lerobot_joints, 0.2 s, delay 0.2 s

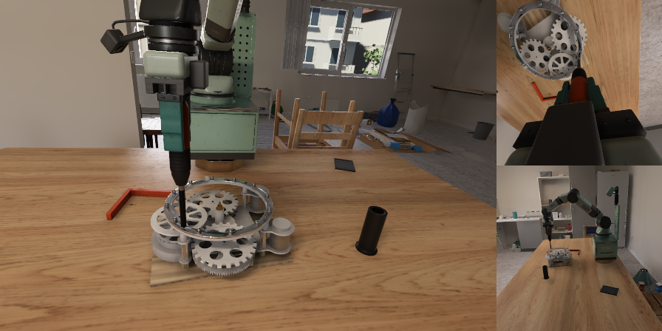R joints -15 43 -35 85 26 61 -107, 544 -95 1034, -1 0 -100, 99 -16 -1, 33. Camera 930 -52 1158, -90 16 -40, 15 99 6
{"j1.pos": -14.9, "j2.pos": 43.1, "j3.pos": -34.8, "j4.pos": 84.6, "j5.pos": 26.5, "j6.pos": 61.0, "j7.pos": -106.6, "grip.pos": 35}

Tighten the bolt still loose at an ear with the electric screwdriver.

{"j1.pos": -15.0, "j2.pos": 43.1, "j3.pos": -34.7, "j4.pos": 85.3, "j5.pos": 26.7, "j6.pos": 59.9, "j7.pos": -106.7, "grip.pos": 0}
